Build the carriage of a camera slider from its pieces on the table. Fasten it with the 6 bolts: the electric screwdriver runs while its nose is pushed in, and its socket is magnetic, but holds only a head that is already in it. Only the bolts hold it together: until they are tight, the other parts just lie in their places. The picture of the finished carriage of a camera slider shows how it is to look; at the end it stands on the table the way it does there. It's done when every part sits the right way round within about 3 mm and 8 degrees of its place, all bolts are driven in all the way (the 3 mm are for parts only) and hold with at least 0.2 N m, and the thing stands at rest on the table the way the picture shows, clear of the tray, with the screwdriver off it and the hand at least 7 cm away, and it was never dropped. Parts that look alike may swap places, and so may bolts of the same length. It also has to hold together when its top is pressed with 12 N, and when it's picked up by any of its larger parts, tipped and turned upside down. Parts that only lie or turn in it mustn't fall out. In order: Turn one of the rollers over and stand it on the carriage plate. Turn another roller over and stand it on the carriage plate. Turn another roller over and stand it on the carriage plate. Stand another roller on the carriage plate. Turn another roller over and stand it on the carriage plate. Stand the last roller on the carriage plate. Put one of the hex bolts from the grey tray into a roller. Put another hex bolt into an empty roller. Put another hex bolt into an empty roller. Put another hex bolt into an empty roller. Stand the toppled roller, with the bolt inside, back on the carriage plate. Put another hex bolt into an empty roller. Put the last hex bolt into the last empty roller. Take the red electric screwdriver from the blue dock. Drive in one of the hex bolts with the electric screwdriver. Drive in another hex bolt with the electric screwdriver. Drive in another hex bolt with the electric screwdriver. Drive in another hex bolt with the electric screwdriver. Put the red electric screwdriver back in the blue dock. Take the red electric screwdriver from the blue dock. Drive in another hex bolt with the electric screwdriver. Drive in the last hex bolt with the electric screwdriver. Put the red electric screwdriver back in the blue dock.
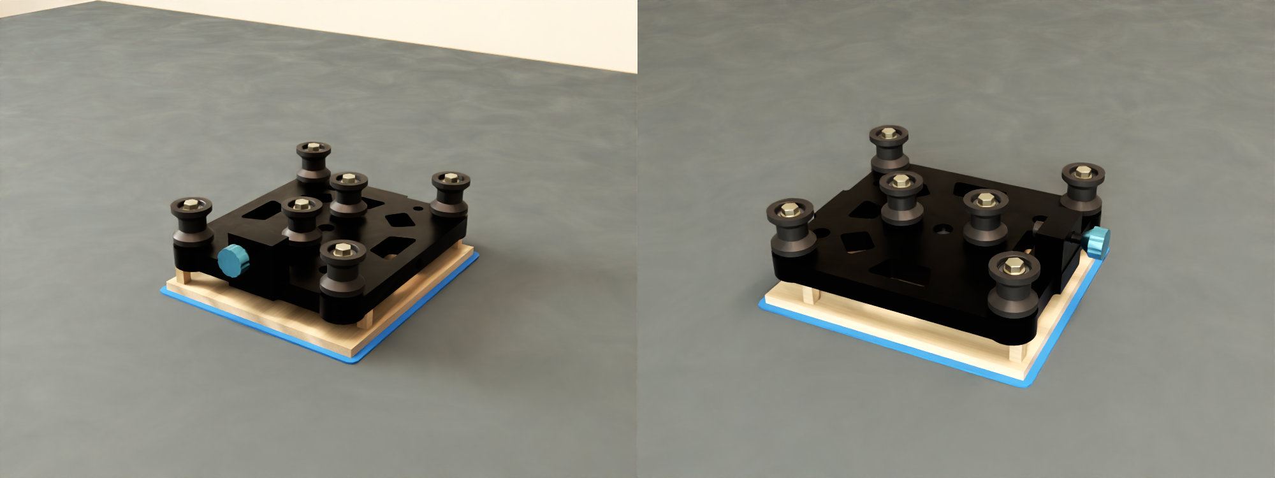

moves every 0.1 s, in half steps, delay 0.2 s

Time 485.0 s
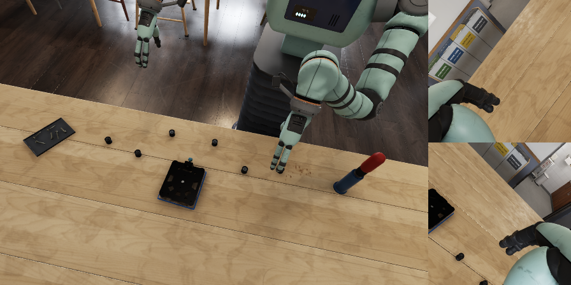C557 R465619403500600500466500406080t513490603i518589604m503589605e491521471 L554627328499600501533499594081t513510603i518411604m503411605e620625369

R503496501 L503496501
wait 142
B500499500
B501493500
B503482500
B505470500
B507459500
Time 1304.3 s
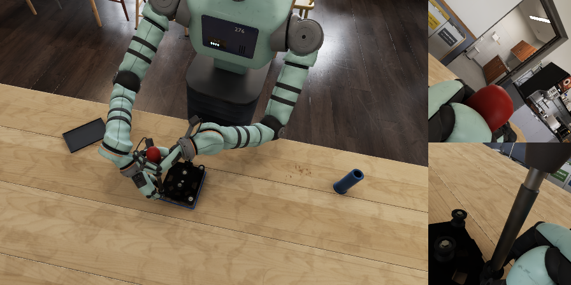C557 R474686323542590514531500405004t513528604i513552606m505537556e439656411 L465635325402485512513491599000t512458599i516469600m504467599e566669379

Ri501492498 L502504502
hold
hold
L500502500
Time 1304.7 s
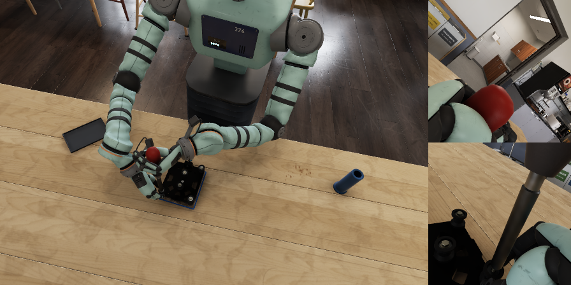C557 R474686323542590514531501405004t513527604i513552605m505537556e439656411 L464636325402486512513491599000t512458599i516469600m504467599e567670379

hold
hold
hold
L502502502
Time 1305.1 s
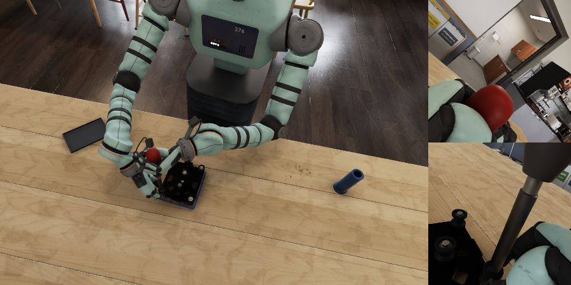C557 R474686323542590514531500405004t512527604i513551605m505537556e439656411 L464636325402486512513491599000t512458599i516469600m504467599e567670379

Lt512481489
Rt501508498 L502502500
hold
Rt501509497i501491497m500501499 L502502500
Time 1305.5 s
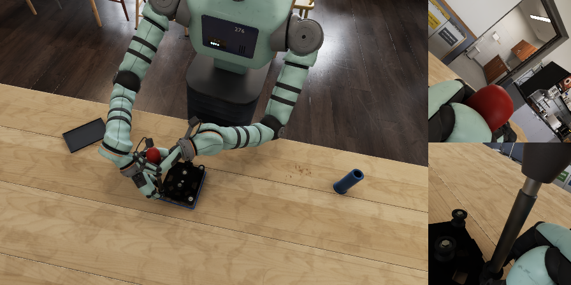C557 R474686323542590514531501405004t512527604i513551605m505537556e439656411 L464636325402486512513491599000t512458599i516469600m504467599e567670379

Rt501511497i502490497m500501498
hold
Rm500500498 L500502502
hold
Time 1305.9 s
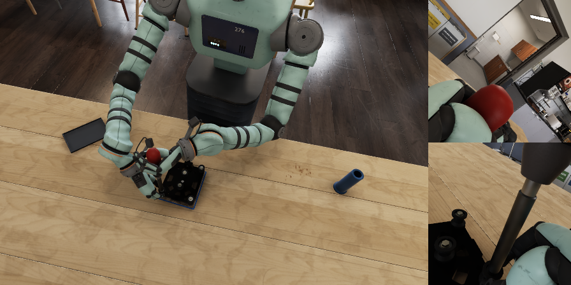C557 R474686323542590514531501405004t513527604i513551605m505537555e439656411 L464636325402486512513491599000t512458599i516469600m504467599e567670379

L502502502
Rm500500499
L502502500
hold
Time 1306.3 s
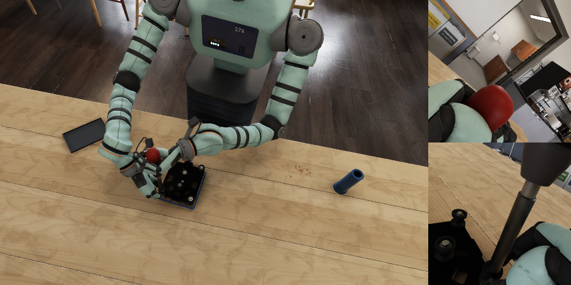C557 R474686323542590514531501405004t513527604i514551605m505538554e439656411 L464637325402486512513491599000t512458599i516469600m504467599e567670380

L502502500
hold
L502504500
hold
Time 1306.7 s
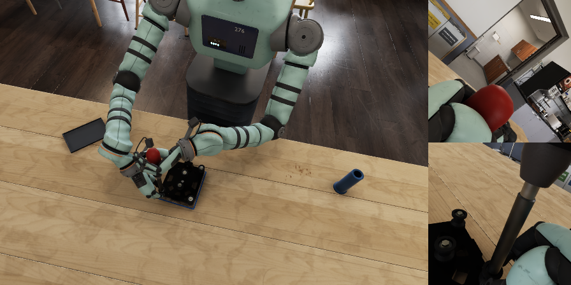C557 R474686323542590514531501405004t513528604i514551605m505538553e439656411 L464637325402486512513491599000t512458599i516469600m504467599e567670380

hold
L502502502
hold
L502502500
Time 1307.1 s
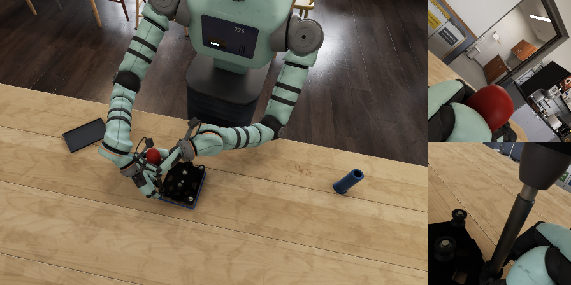C557 R474686323542590514531501405004t513528604i514551605m505538553e439656411 L464637325402486512513491599000t512458599i516469600m504467599e567670380

Rt502510497 L502504500
hold
hold
hold
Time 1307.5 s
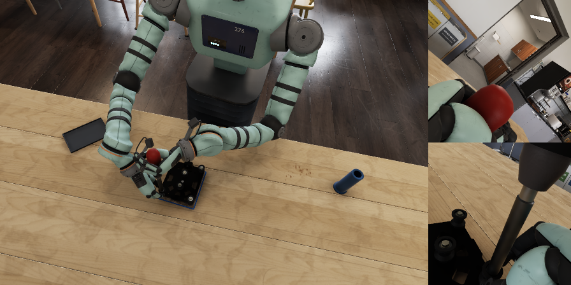C557 R474686323542590514531501405004t513528604i514551605m505538553e439656411 L464637325402486512513491599000t512458599i516469600m504467599e567670380

hold
L502504500
hold
hold
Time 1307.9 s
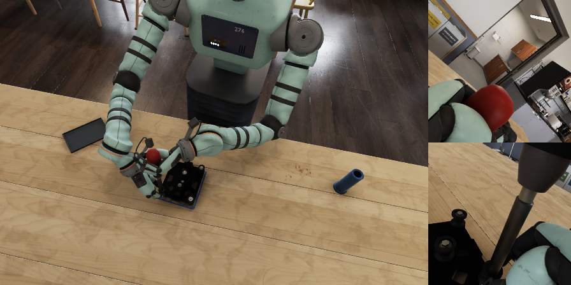C557 R474686323542590514531501405004t513527604i514551605m505538553e439656411 L464638325402486512513491599000t512458599i516469600m504467599e567670380

hold
hold
L502504502m500501500
hold
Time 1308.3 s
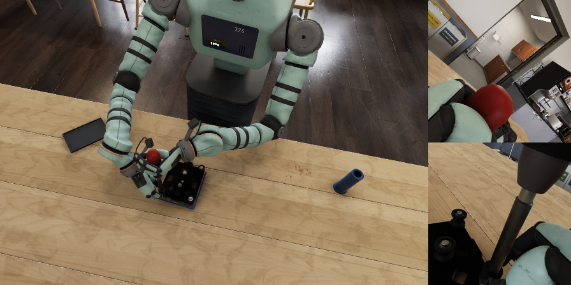C557 R474686323542590514531500405004t514527604i514551605m505538553e439656411 L464638325402486511513491599000t512458599i516469600m504468598e567670380

hold
hold
hold
hold
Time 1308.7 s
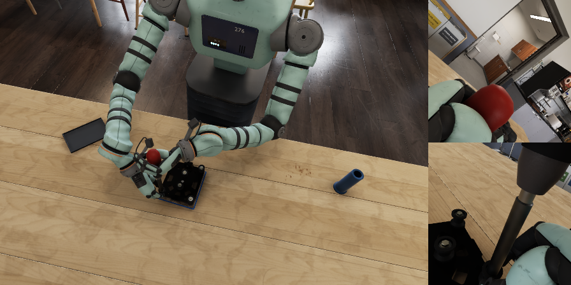C557 R474686323542590514531500405004t514527604i514551605m505538553e439656411 L464638325402486512513491599000t512458599i517469600m504469599e567670380

hold
hold
hold
hold
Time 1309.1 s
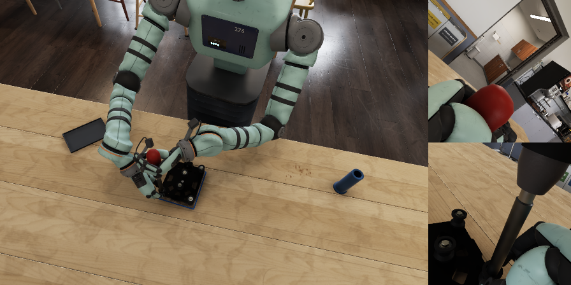C557 R474686323542590514531500405004t514527604i514551605m505538553e439656411 L464638325402486512513491599000t512458599i517469600m504469599e567670380

hold
hold
Rt500511497
hold
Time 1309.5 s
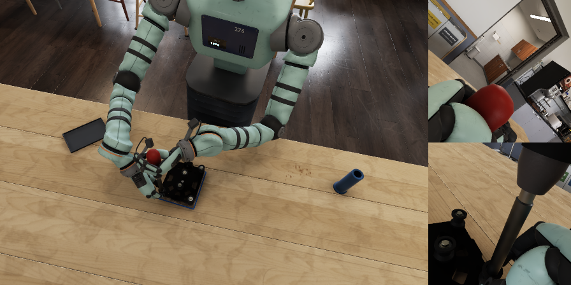C557 R474686323542590514531500405004t514527604i514551605m505538553e439656411 L464638325402486512513491599000t512458599i517469600m504469599e567670380

hold
hold
L502502500
hold
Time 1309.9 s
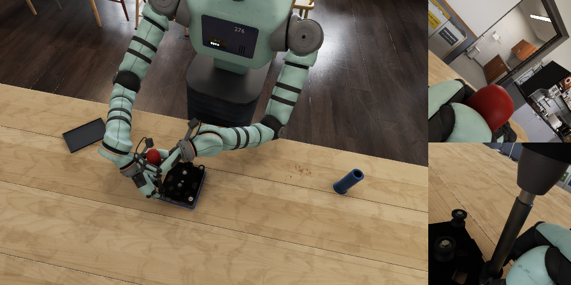C557 R474686323542590514531500405004t513528605i514551605m505538553e439656411 L464638325402486512513491599000t512458599i517469600m504469599e567670380

hold
hold
hold
hold
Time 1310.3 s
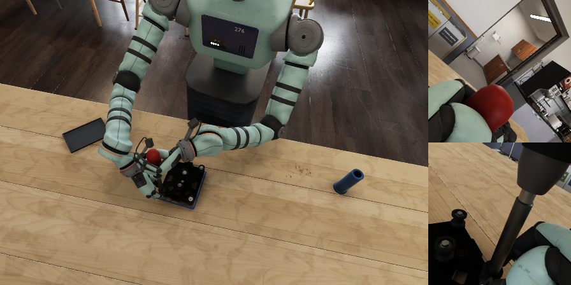C557 R474686323542590514531500405004t513528605i514551605m505538553e439656411 L464638325402486512513491599000t512458599i517469600m504469599e567670380

hold
hold
hold
hold
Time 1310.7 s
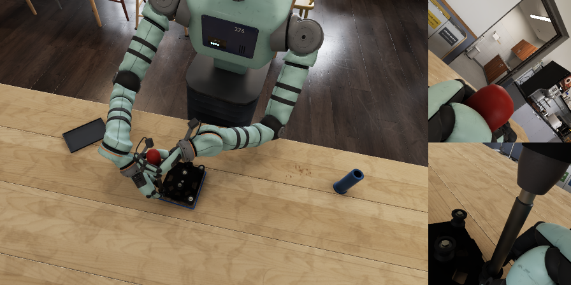C557 R474686323542590514531500405004t513528605i514551605m505538553e439656411 L464638325402486512513491599000t512458599i517469600m504469599e567670380

hold
hold
hold
hold
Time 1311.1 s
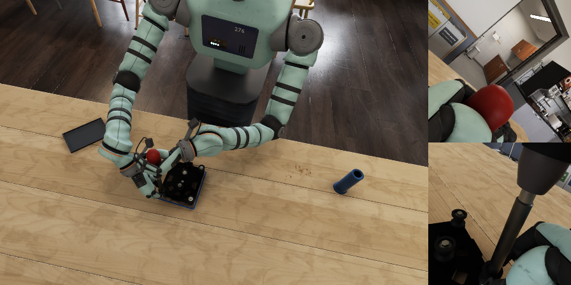C557 R474686323542590514531500405004t513528605i514551605m505538553e439656411 L464638325402486512513491599000t512458599i517469600m504469599e567670380

hold
hold
Rt501511497
hold
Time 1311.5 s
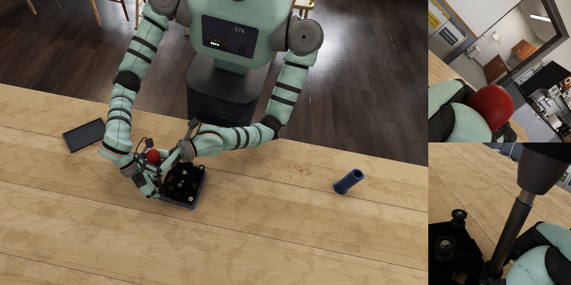C557 R474686323542590514531500405004t513528605i514551605m505538553e439656411 L464638325402486512513491599000t512458599i517469600m504469599e567670380

hold
hold
Rt501507498i501494498
Rt500502500i500498500 L502500500
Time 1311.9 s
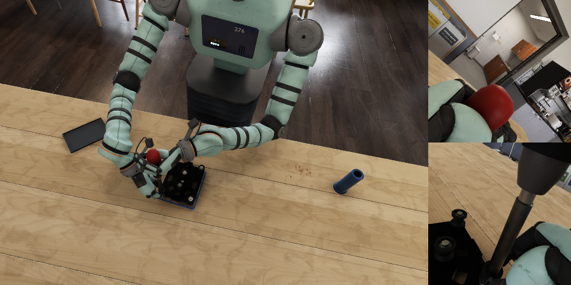C557 R474686323542590514531500405004t513528605i514551605m505538553e439656411 L464638325402486512513491599000t512458599i517469600m504469599e567670380

Rt500499500i500501500 L502498500
Rt500499500i500501500 L502494500
R500496500t500498500i500502500 L502488500
R494486500t500497500i500503500 L502482502
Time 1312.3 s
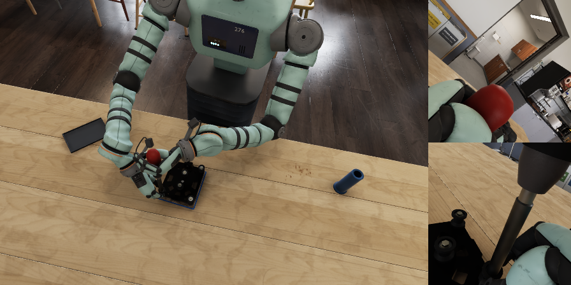C557 R474686323542590514531500405005t513527605i513552606m505538553e439656411 L464638325402486512513491599000t512458599i517469600m504469599e567670380

R486474497t500494500i500506500m500499502 L502476504
R478464496i500504500m500500505 L502468506
R478464496m500500506 L502470504
R484472499t499499500i499501500m500500505 L502478502
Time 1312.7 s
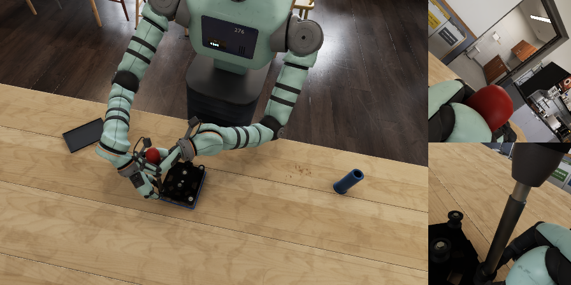C557 R473685322542590514531501405010t513524605i513554606m505537553e437655411 L464636325402486512513491599000t512458599i517469600m504469599e566670380

R490482499m500500504 L502486502
R496490500t500501500m500499503
Rm500500502
hold
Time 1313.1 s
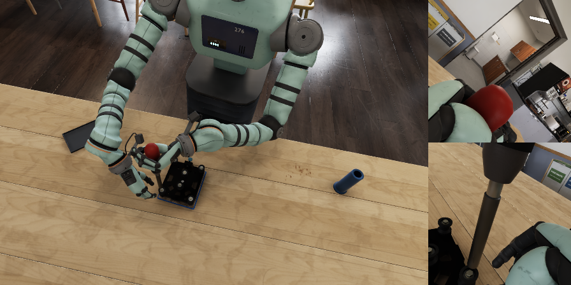C557 R468678321542590514531501405015t513520605i513558606m505537560e435652409 L464631325402485512513491599000t512458599i517469600m504469599e565669379

Rm500500501 L502496502
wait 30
Li498520485
hold
R502494504 L502492502
R500492506 L502488502i498520484
R499486512 L504478502e508486481
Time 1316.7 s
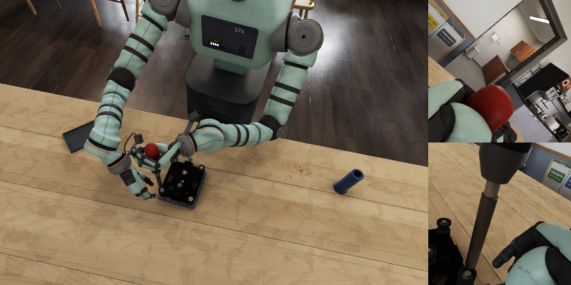C557 R468678321542590514531501405014t513521605i513558606m506536562e435651409 L464631325402485512513491599000t512458599i517469600m504469599e565669379

R497478518 L506468502
R494470524 L520462504500498500500
R494464530 L536464505500496500500
R493462534 L556472504500494498500
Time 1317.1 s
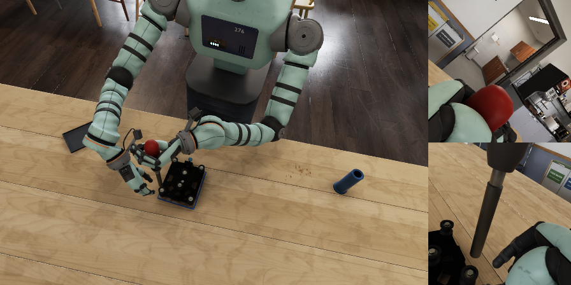C557 R467675323542590514531500405014t513521605i513558606m506536562e434651411 L465626325402485511513491599000t512458599i517469600m504469599e566667376

R493460534 L574480506500492498500
R493460534 L584484505500490500500e552518508
R491462533 L588488503498488500500
R493462534 L590490505500488500500
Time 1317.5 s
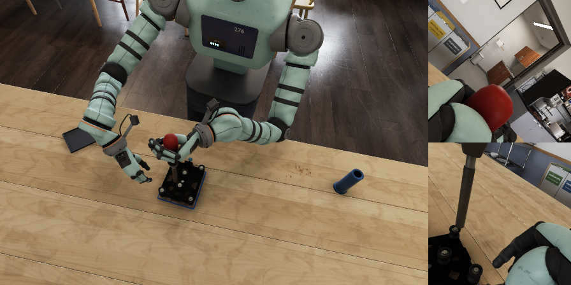C557 R465667330542590513530500405014t513521605i513558606m506536562e428651415 L478621326401486506507490599000t512458599i517469600m504469599e571669378

R493460532 L592490505500490500500
R491460531 L592492505500490500500e563510515
R491462531 L592492505500488500500
R494468528 L590492505500488500500
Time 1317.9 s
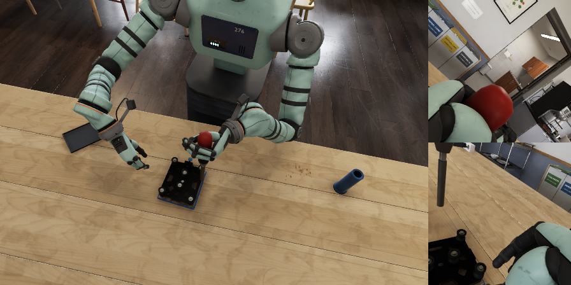C557 R463660337542590514530500405014t513521605i513558606m506536562e422649419 L498620326401486497499491600000t512458599i517469600m504469599e583674381

R494474522 L590490505500490498500
R497482516 L590490505500488498500e569498519
R499488508 L590492505500488500500
R500494504 L592492505500488500500
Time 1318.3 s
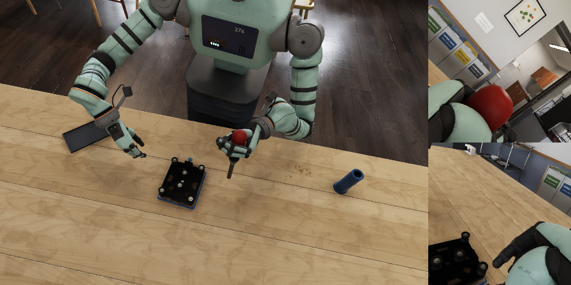C557 R462654342542590514530500405014t513521605i513558606m506536562e417646422 L515619327401486490491490599000t512458599i517469600m504469599e597675386

L592490503500488500500
L590490505500490500500
L590492505500490500500
L590492505500488500500
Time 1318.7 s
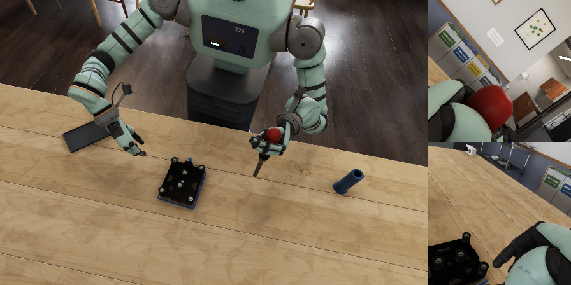C557 R462653343542590514531501405014t513521605i513558606m506536562e417646423 L538618327403486480481490598000t512458599i517469600m504469599e611674393

L590492503500488500500
L592490503500488500500
L592490505500488500500
L590490505500488498500
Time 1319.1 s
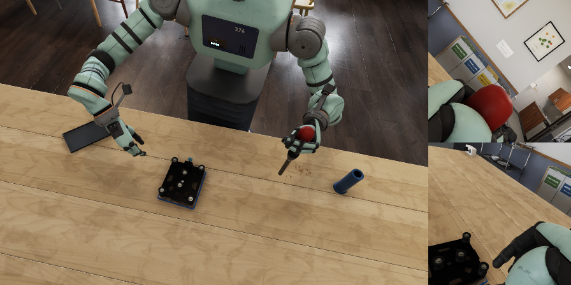C557 R462653343542590514531501405014t513521605i513558606m506536562e417646423 L558617327405486472473490596000t512458599i517469600m504469599e626671402

L590490505500488500500
L590490505498486500500
L590490505500486500500
L590490503500488500500
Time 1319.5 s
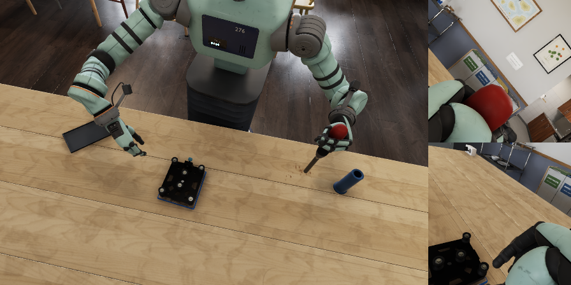C557 R462653343542590514531501405014t513521605i513558606m506536562e417646423 L577615328408486464465490593000t512458599i517469600m504469599e638664414

L590490503500488500500
L590490505500488500500
L590490507500488500500
L588490505500488500500
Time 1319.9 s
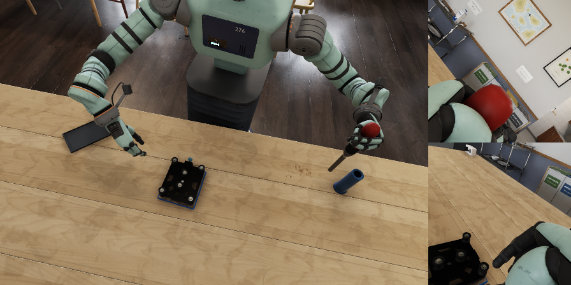C557 R462653343542590514531501405014t513521605i513558606m506536562e417646423 L597614328411486456457490590000t512458599i517469600m504469599e646657426

L586492505500488500500
L572498504500490500500i498520484
L554504504500492500500
L534508505500494500500
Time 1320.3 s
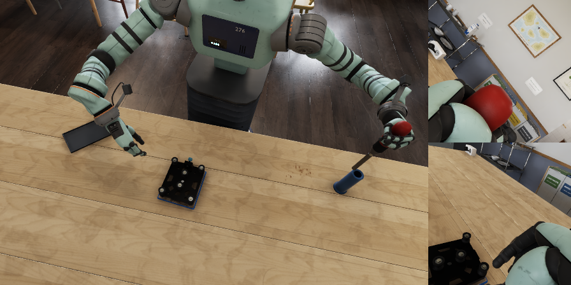C557 R462653343542590514531501405014t513521605i513558606m506536562e417646423 L614613329415486449450489586000t512458599i517469600m504469599e651649436

L516512503
L504510502
L500504502
hold
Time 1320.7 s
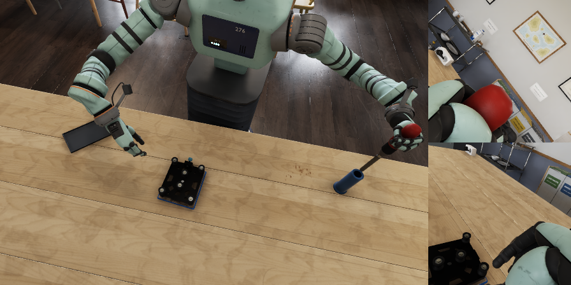C557 R462653343542590514531501405014t513521605i513558606m506536562e417646423 L622616329417486446447489584000t512458599i517469600m504469599e650650439

hold
hold
L498496504
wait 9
L498496504
L496498504
L494502504
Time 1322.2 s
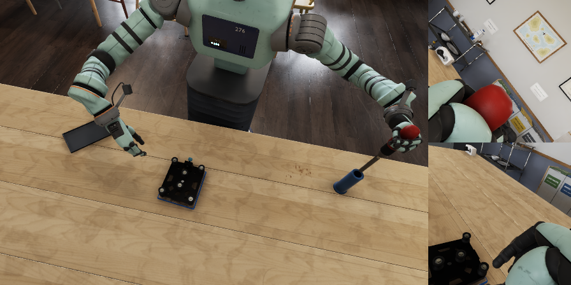C557 R462653343542590514531501405014t513521605i513558606m506536562e417645423 L622617329417486446447489584000t512458599i517469600m504469599e649651440

L492506501
L494510502
L496514504
L498516504
